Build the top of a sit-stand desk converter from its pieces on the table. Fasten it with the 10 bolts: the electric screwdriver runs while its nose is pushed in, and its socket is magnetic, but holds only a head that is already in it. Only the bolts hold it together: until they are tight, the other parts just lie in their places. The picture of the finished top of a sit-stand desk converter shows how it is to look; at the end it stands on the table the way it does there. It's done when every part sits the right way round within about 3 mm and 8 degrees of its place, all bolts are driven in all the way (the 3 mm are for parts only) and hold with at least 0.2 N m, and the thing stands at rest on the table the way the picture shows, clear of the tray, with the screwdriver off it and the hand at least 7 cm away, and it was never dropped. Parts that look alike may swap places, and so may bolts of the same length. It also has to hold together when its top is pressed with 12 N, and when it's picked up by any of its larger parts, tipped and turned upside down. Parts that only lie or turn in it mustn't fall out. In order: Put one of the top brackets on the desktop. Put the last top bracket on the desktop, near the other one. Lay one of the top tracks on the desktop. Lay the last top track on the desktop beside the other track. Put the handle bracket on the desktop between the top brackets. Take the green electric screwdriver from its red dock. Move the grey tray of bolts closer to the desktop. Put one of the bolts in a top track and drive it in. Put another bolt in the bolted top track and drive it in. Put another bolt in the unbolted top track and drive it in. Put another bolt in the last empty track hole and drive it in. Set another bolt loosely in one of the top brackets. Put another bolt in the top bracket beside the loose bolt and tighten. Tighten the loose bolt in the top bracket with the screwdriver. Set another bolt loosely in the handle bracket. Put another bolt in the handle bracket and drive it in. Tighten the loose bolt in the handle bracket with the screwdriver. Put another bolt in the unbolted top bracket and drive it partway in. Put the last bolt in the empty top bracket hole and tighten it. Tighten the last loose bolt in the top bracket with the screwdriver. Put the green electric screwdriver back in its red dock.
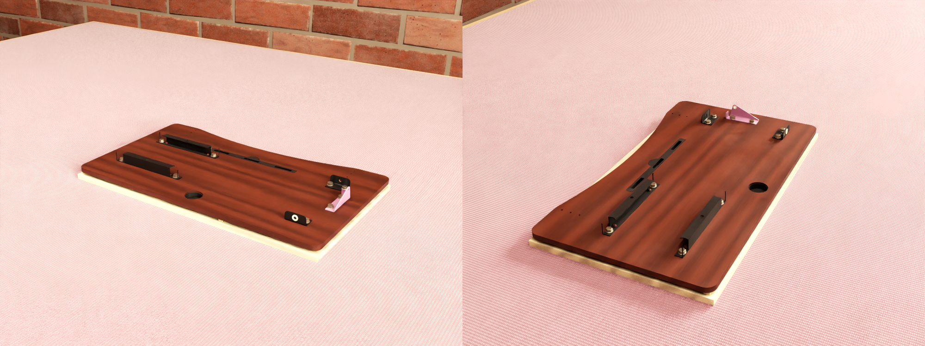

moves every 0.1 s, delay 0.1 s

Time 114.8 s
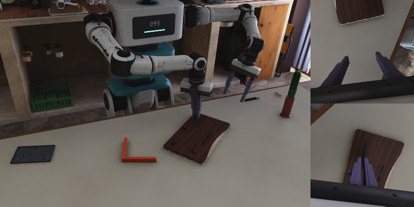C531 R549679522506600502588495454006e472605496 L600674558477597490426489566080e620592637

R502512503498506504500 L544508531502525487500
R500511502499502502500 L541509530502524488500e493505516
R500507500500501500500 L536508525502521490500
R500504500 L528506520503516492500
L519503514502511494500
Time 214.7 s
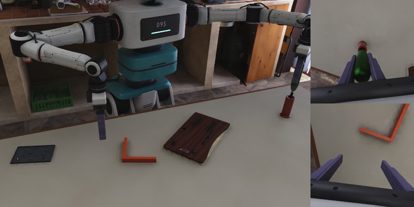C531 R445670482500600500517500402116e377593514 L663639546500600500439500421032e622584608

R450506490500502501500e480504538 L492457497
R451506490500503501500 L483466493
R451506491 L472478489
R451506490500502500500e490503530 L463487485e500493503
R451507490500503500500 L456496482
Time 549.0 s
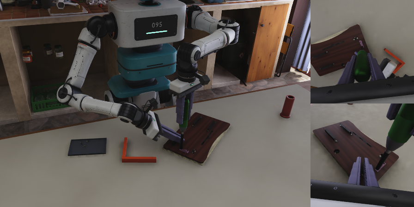C531 R531685488581557513516500401009e412651518 L529653476500600500429500430032e574587536

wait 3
L500499500
L500498500
L500495500
L500491500
L500487500
L500488500
L500489500
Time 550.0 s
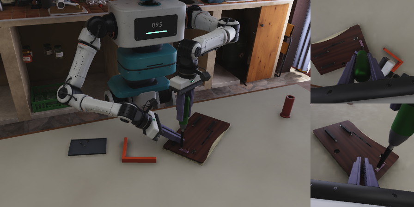C531 R531685488581557513516500401009e412651518 L529649476500600500429500430032e574585536

L500491499
L500494499
hold
hold
hold
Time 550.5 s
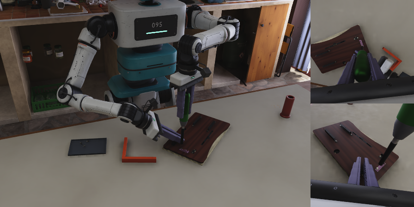C531 R531685488581557513516500401009e412651518 L529646476500600500429500430032e574583536

hold
hold
hold
hold
hold
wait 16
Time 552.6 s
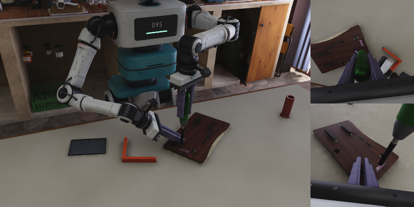C531 R531685488581557513516500401009e412651518 L529646476500600500429500430032e574583536

hold
hold
hold
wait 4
R499501501 L503492499
R499498501 L508484498
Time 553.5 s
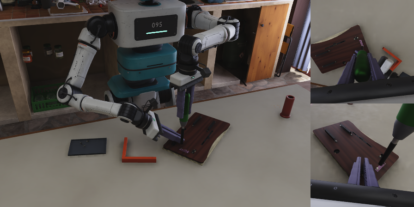C531 R531685488581557513516500401009e412651518 L529646476500600500429500430032e574583536

R497493500 L510479498
R494486498 L510479498
R487483498503502501500 L506485498
R480483498507506503500 L502494499
R474487497512512505500
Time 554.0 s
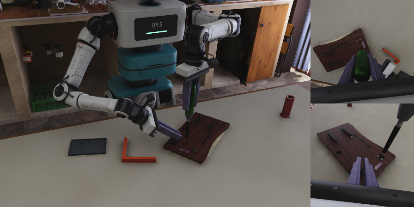C531 R526679488580558513513503401009e409649517 L533637475500600500429500430032e574579537

R470492498518517507500
R468497498523522509500
R467501498527527510500
R466503498528529510500
R466503499528530510500e479490510
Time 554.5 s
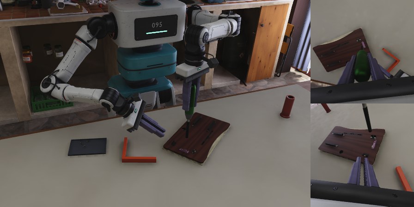C531 R509677486574567506470541414009e396643520 L533638475500600500429500430032e574579537

R466503498527532509500
R465503498526533509500 L500498500
R465502498525533508500
R465503498525533507500
R465503498524534506500
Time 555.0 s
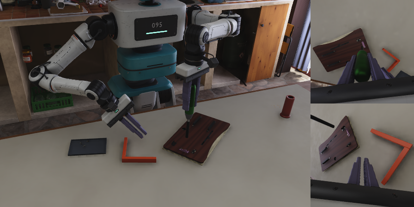C531 R489678486565576498426563476009e383635526 L533637475500600500429500430032e574579537

R465503499523535506500e482484513
R465502499522536506500
R465503499521537505500
R465503499520537504500e487489519
R465502499519537504500
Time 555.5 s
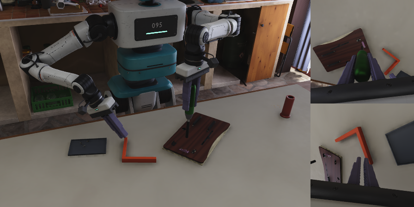C531 R470679485554584491432550554009e373626534 L533637475500600500429500430032e574579537

R464502498518538503500
R464503498517539502500
R464503498516540502500
R464502498515540501500
R465502498513540500500
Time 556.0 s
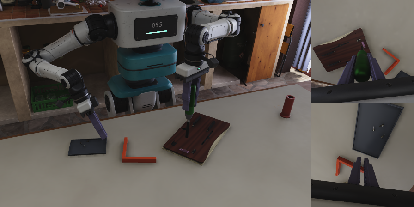C531 R448680485540590483498520598009e370628552 L533637475500600500429500430032e574579537

R465503498512540500500
R468504499511537500500
R471506499509533499500
R478509499507526499500
R486510500505518500500
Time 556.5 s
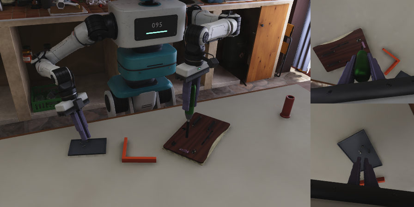C531 R431683484529593477559501580009e374635563 L533637475500600500429500430032e574579537

R493509500502509500500e501501504
R498508500
R499505500
R500501500500500501500
R500500500
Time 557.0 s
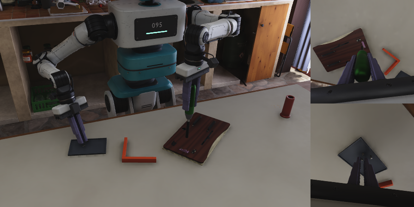C531 R429686484527593476566500575009e374635565 L533637475500600500429500430032e574579537

R500500500500500500500
R500500500
hold
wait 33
R500501500500501500500
R499502500
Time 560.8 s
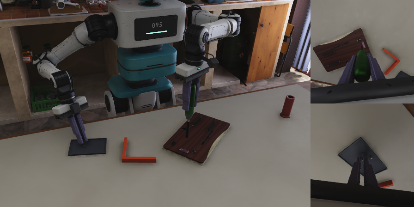C531 R429687484527593476566500575009e374635564 L533637475500600500429500430032e574579537

R499503500500501500500
R500504499500502500500
R500504499
R500505500
R500504500
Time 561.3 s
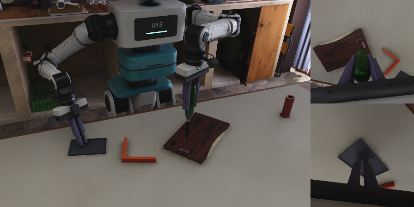C531 R429688484526593476568500573009e375636565 L533637475500600500429500430032e574579537

R500503500
R500502500
R500502500
hold
hold
hold
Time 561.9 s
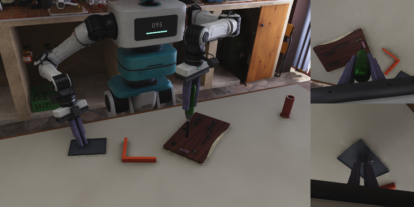C531 R429690484526593476568500574009e375636565 L533637475500600500429500430032e574579537

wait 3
R500501500500500500497
hold
hold
R500501500500501500497
hold
R500501501500500500500
R500501501500500500508
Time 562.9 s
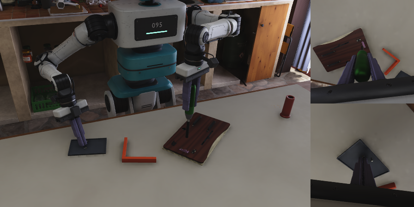C531 R429690484526593476568500573002e375636565 L533637475500600500429500430032e574579537

hold
hold
hold
hold
hold
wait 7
